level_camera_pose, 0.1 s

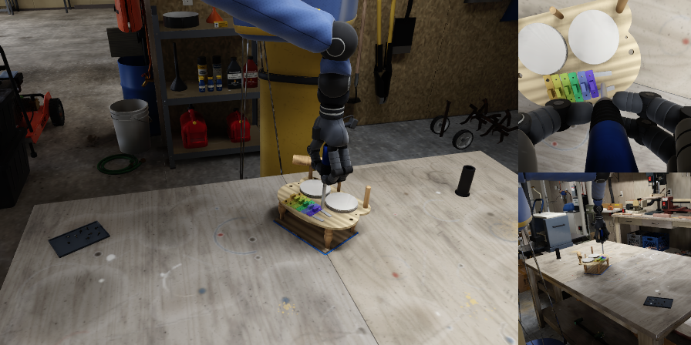R 179 575 978, 0 100 0, 44 0 -90, 18, tips 0 -22 158, 15 18 160, -15 19 160. Base. Camera 793, 0 50 87, 100 0 0
R545644495500600500544500410018t500500500i500500500m500500500 B500500500

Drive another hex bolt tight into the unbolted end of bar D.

R545645495500600500544500410003t500515493i500484490m500483489
